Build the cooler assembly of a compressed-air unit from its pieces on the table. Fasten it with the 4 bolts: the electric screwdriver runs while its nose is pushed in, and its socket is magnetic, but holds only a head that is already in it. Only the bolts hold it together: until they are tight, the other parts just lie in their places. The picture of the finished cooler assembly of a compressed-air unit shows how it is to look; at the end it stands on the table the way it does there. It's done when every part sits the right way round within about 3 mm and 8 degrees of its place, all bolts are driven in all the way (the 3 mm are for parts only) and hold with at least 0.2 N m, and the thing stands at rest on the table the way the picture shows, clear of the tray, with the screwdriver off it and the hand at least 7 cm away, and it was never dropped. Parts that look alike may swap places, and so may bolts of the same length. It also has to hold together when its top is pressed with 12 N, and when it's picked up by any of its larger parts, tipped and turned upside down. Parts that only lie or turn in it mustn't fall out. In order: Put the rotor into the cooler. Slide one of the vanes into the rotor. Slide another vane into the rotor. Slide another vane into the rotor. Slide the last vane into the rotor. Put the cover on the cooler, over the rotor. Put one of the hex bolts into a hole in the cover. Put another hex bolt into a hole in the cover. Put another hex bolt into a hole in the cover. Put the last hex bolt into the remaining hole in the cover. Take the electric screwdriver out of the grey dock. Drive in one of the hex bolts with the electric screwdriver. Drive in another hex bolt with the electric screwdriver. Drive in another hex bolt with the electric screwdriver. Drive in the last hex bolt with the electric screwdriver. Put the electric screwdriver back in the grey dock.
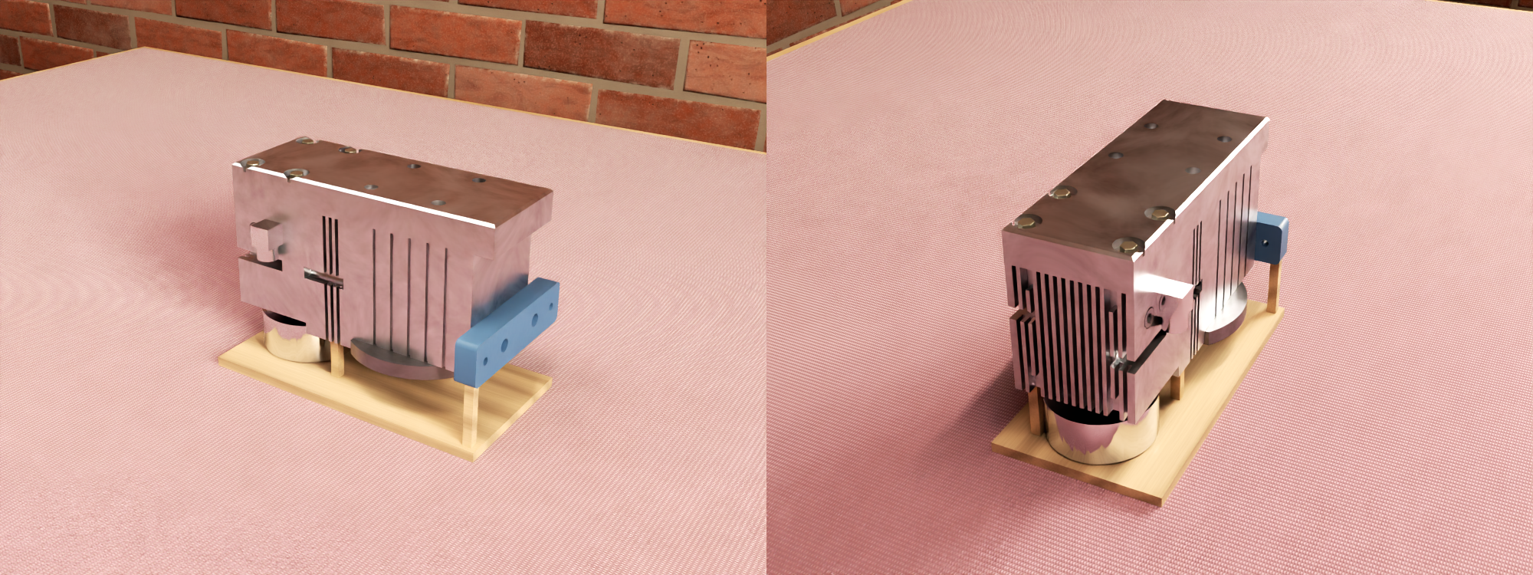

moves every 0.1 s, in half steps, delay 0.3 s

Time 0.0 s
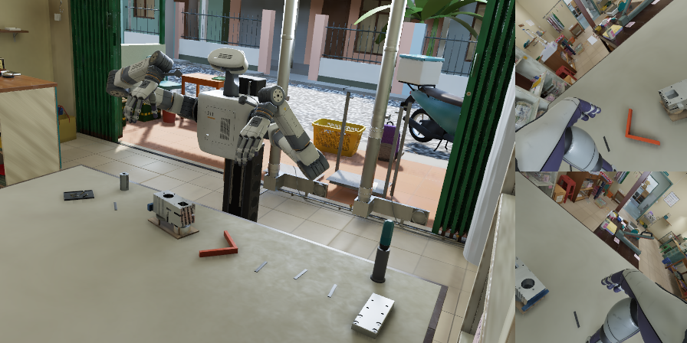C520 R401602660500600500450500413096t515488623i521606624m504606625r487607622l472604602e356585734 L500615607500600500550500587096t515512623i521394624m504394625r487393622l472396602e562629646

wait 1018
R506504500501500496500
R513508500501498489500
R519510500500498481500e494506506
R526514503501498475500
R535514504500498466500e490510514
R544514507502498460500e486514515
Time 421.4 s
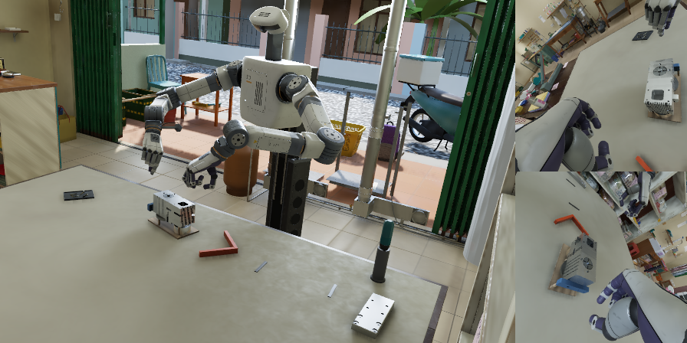C520 R409650654480597486538495408010t515529625i515565626m507543574r490540566l478539560e405603762 L463636577501600500600499500011t517472607i518434608m506456574r490460566l479461560e564598602

hold
hold
hold
hold
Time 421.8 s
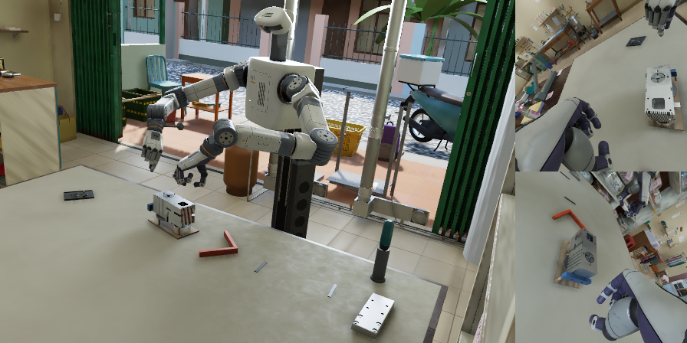C520 R408650659479597488532495406010t515529625i515565626m507543574r490540566l478539560e412603769 L457636579501600500600499493011t517472607i518434608m506456574r490460566l479461560e558598597

hold
hold
hold
hold
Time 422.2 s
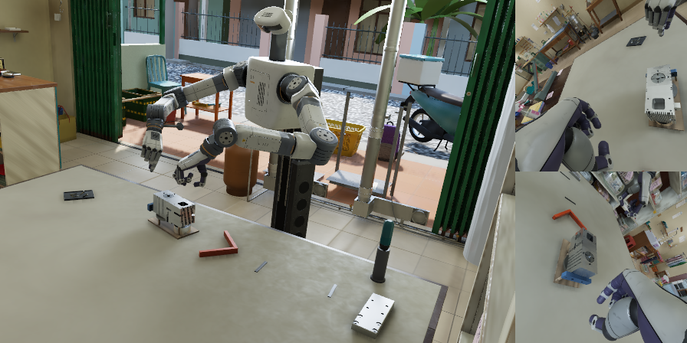C520 R408650659479597488532495406010t515529625i515565626m507543574r490540566l478539560e412603769 L457635580501600500600499494011t517472607i518434608m506456574r490460566l479461560e558598597

hold
hold
hold
hold
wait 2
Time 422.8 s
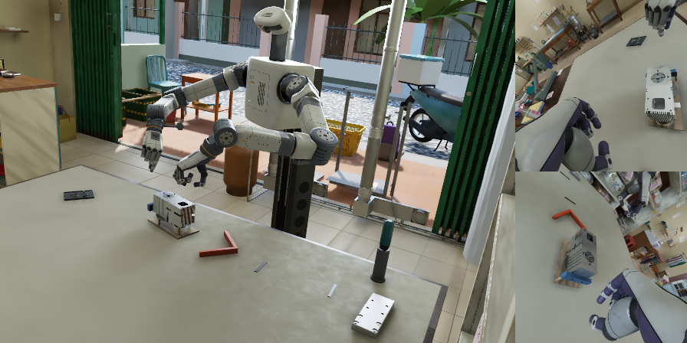C520 R408650659479597488532495406010t515529625i515565626m507543574r490540566l478539560e412603769 L457636579501600500600499494011t517472607i518434608m506456574r490460566l479461560e558598597

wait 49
L502500499
L510502497500502500500t500497499i500502499m500500499l500500499
L522504495500506500500t500495498i500505498m500500497r500500497l501500497
L543508489500510500500t501494498
L562514483500514500500t500501501i500499501m500500501r500500501l500500501
L579518478500518500500r500500502l500500502
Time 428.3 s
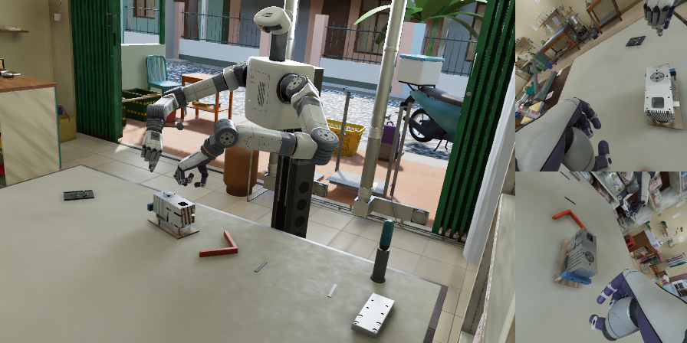C520 R408650659479597488532495406010t515529625i515565626m507543574r490540566l478539560e412603769 L458636579501600500600499493009t517470606i518435607m506456574r490460566l479461559e559597597

L589518475500520500500t500504501
L596520473500522500500r500500501
L597520474501522502500t500501500
L597520474500522500500
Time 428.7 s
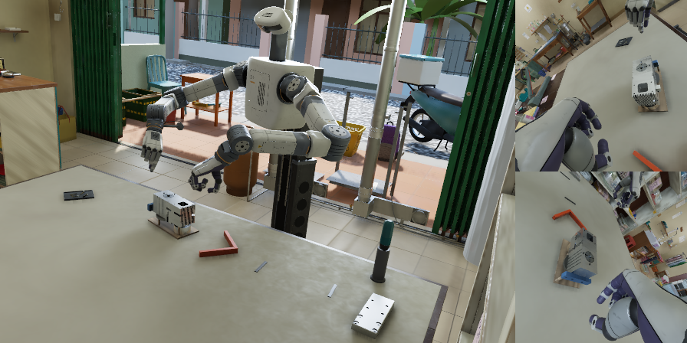C520 R408650659479597488532495406010t515529625i515565626m507543574r490540566l478539560e412603769 L474639575501600500598499480009t517470606i518436608m507456574r490460565l479461559e572592598

L597520474500522500500
L593526476502522499500
L585534476502520499500
L573550480500516500500
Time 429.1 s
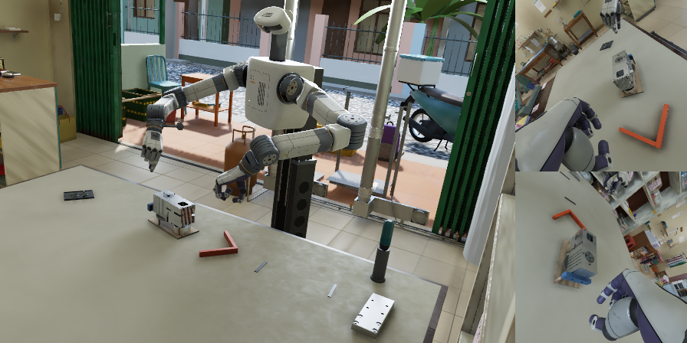C520 R408650659479597488532495406010t515529625i515565626m507543574r490540566l478539560e412603769 L491643570500600499594500467010t518471606i518435608m507456574r490460566l479461559e581584599

L560564486500510500500
L545578490499506498500
L531590493
L523598493
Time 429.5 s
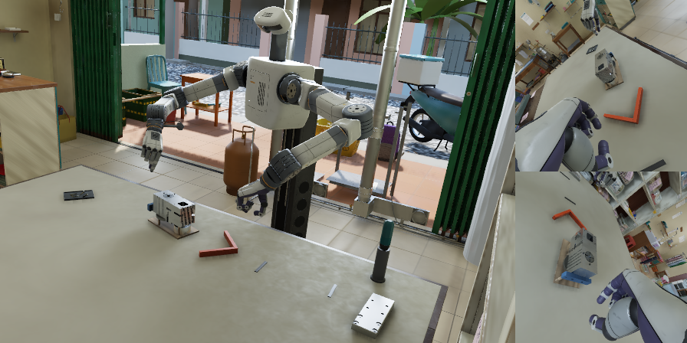C520 R408650659479597488532495406010t515529625i515565626m507543574r490540566l478539560e412603769 L509653565500600500589500455010t518471606i518435608m507456574r490460566l479461559e586575601

L523600493500500500500e485566507
L521590494
L519578494
L514556498
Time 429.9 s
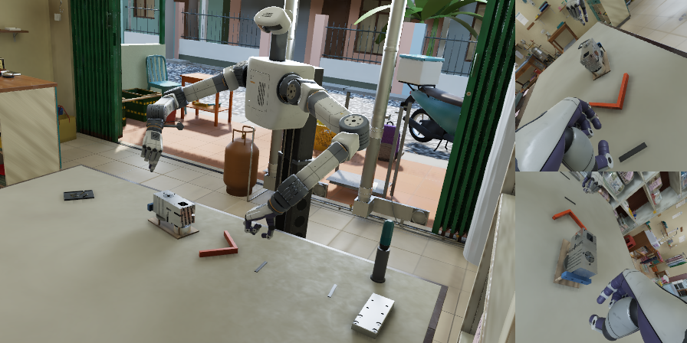C520 R408650659479597488532495406010t515529625i515565626m507543574r490540566l478539560e412603769 L515670564500600500589500453010t518471606i518435608m507456574r490460566l479461559e585585601

L508538500
L504518499
hold
hold
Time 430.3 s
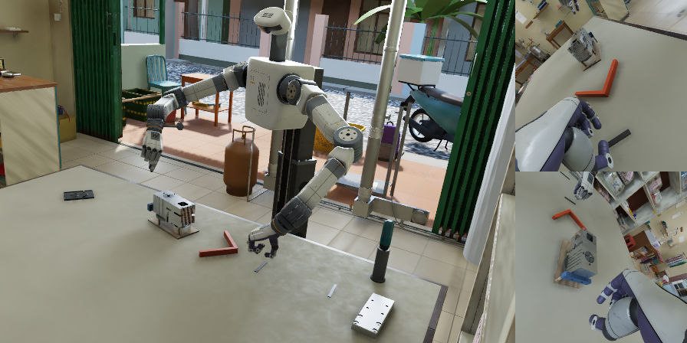C520 R408650659479597488532495406010t515529625i515565626m507543574r490540566l478539560e412603769 L518684563500600500589500453010t518471606i518435608m507456574r490460566l479461559e582596603

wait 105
L500502500
L500506500
L500512500
L498520501
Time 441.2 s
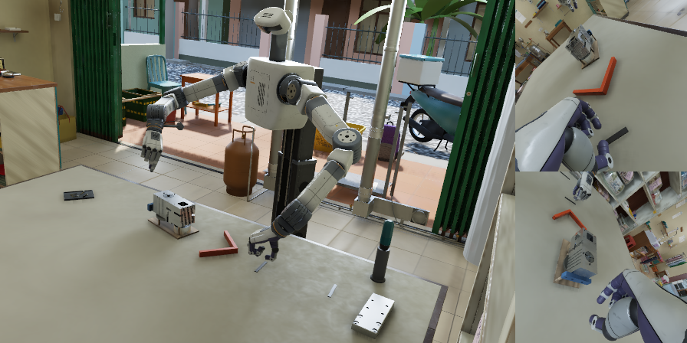C520 R408650659479597488532495406010t515529625i515565626m507543574r490540566l478539560e412603769 L519686563500600500589500454010t518471606i518435608m507456574r490460566l479461559e582598604

L496526501
L498528501
L500524500
L498518501
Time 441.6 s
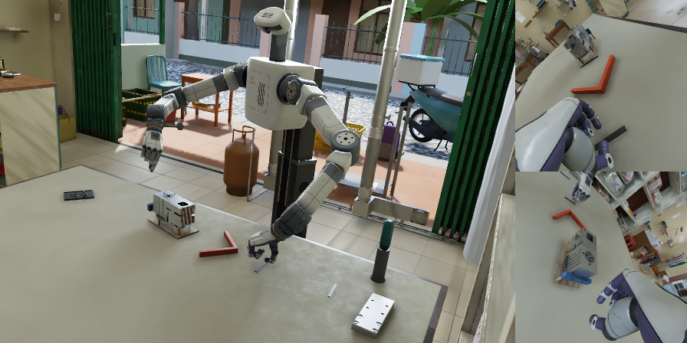C520 R408650659479597488532495406010t515529625i515565626m507543574r490540566l478539560e412603769 L518689563500600500589500454010t518471606i518435608m507456574r490460566l479461559e580601604

L498512501
hold
hold
hold
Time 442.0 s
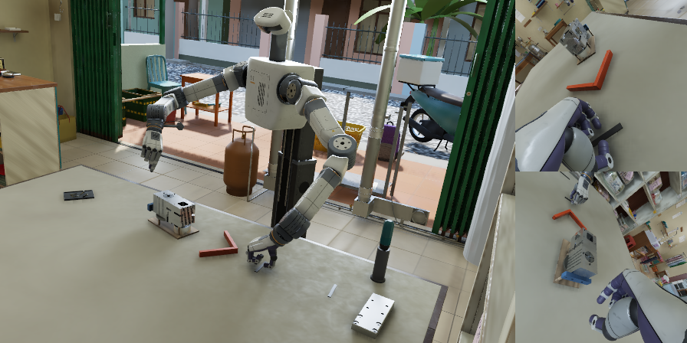C520 R408650659479597488532495406010t515529625i515565626m507543574r490540566l478539560e412603769 L518693563500600500589500454010t518471606i518435608m507456574r490460566l479461559e578604605

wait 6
L500502500
L500504500
L500506500
hold
L500504500
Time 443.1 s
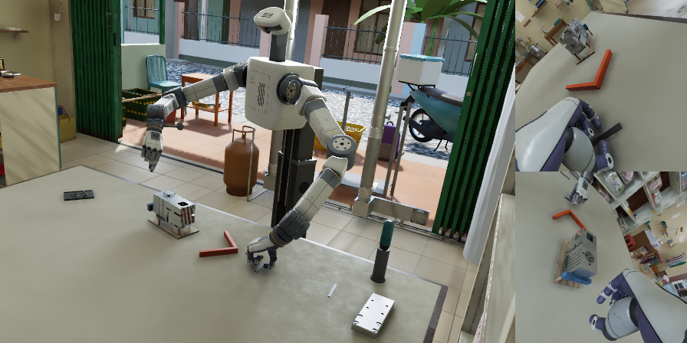C520 R408650659479597488532495406010t515529625i515565626m507543574r490540566l478539560e412603769 L518694563500600500589500454010t518471606i518435608m507456574r490460566l479461559e578604605

Lt500499500i500501500
Lt500497499i500503499m500500499r500500498l500500499
Lt500495499i500504499m500500497r500500497l500500497
L500504500t500496499r500500497l501500497
Lt500497499i500503499m500500497r500500497
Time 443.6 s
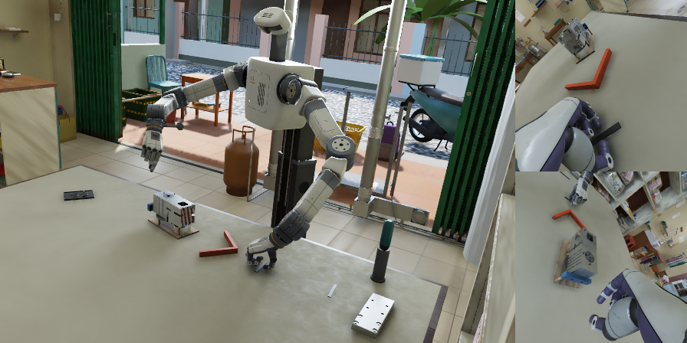C520 R408650659479597488532495406010t515529625i515565626m507543574r490540566l478539560e412603769 L518695563500600500589500454010t518471606i518436607m507456574r490460566l479461559e577605605

L502504499m500500497r500500497l501499498
Lt500499500i500502500m500500497r500500497l500500498
Lt500503501i500499502m500500503r500500502l500500502
L500504500t500502501m500500506r500500505l499500505
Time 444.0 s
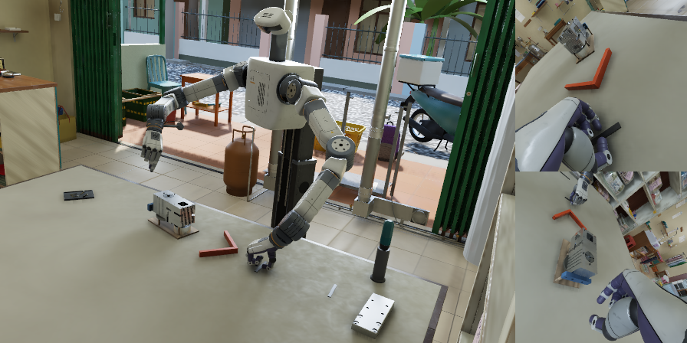C520 R408650659479597488532495406010t515529625i515565626m507543574r490540566l478539560e412603769 L518695563500600500589500454003t518465605i518439606m507456570r490460562l480461556e577605605

Lt500499500i500501501m500500504r500500504l500500503
Lt500496499i500502500m500500497r500499498l500499498
L500504500m500500497r500500497l501500497
Lt500497499i500502499m500500497r500500497
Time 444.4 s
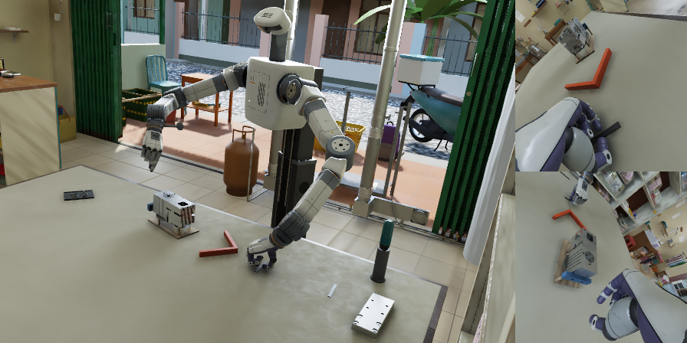C520 R408650659479597488532495406010t515529625i515565626m507543574r490540566l478539560e412603769 L518695563500600500589500454003t518467606i519440606m507456573r490460564l479461559e577605605

Li500502500m500500497r500500497l500500498
Ll500500498
Lm500500497r499500497l500500498
Lt500498500i500503500m500500497r499499498l500499498
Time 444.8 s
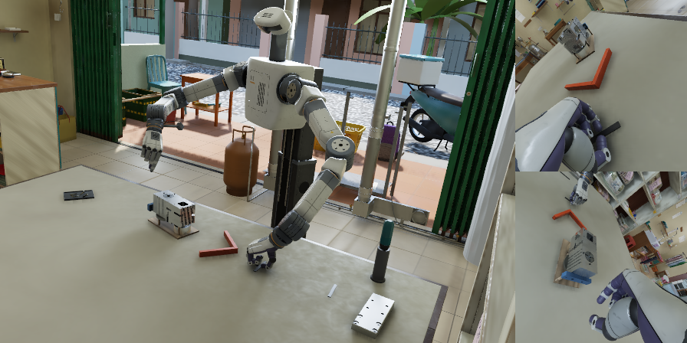C520 R408650659479597488532495406010t515529625i515565626m507543574r490540566l478539560e412603769 L518695563500600500589500454000t518463605i518441606m507456570r491460562l479461556e577605605

Lr500499498
Lm500499498
Lr500499499l500499499
Lt501497499
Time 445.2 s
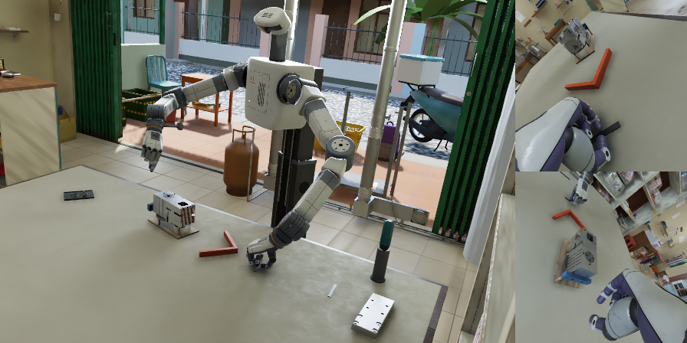C520 R408650659479597488532495406010t515529625i515565626m507543574r490540566l478539560e412603769 L518695563500600500589500454000t518463605i518441607m507456565r490459558l479460553e577605605

Lr499499499
hold
Li500503499r500499499e496576547
hold
Li501504499
hold
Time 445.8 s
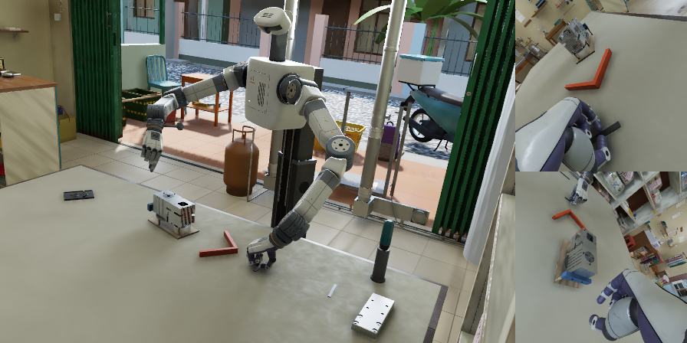C520 R408650659479597488532495406010t515529625i515565626m507543574r490540566l478539560e412603769 L517694563499600499588500452000t518462606i518442607m507455564r490458557l478459552e577608607

Lt500497498
hold
hold
hold
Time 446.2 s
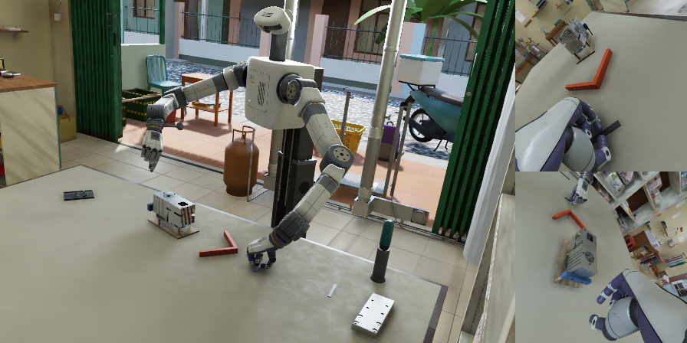C520 R408650659479597488532495406010t515529625i515565626m507543574r490540566l478539560e412603769 L518695563500600500589500454000t518463606i519442607m507455564r490457556l478459552e577615611

hold
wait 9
R501498498 L504502499
R507492496498502499500 L504498499
R514486491497504497500 L502490499
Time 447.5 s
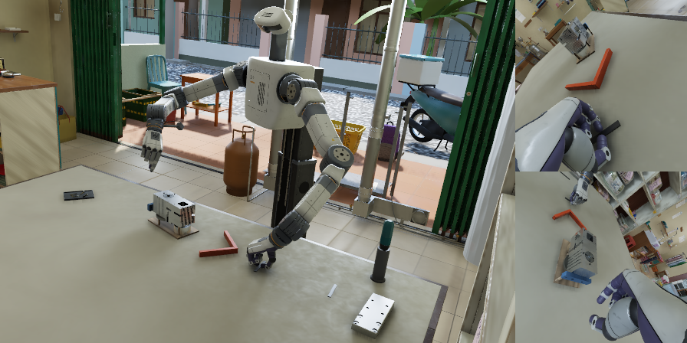C520 R408650659479597488532495406010t515529625i515565626m507543574r490540566l478539560e412603769 L518695563500600500589500454000t518463606i519442607m507455564r490457556l478459552e577615611

R519478488494508495500 L498476501
R524470484492510494500 L494460502502500499500t500496498
R530464480489512493500 L490444503506498498500
R533460479489512493500 L489428505510498497500
